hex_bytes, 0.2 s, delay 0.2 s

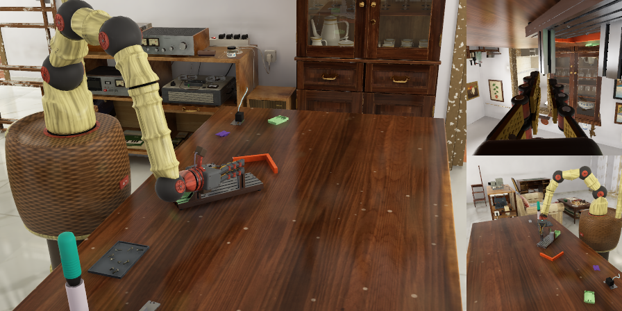R -21 701 1564, 64 15 76, -77 2 64, 12. Base. Camera 809, -2 39 92, 100 4 0

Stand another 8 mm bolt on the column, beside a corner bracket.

7EB8155D067291162DE89800800800
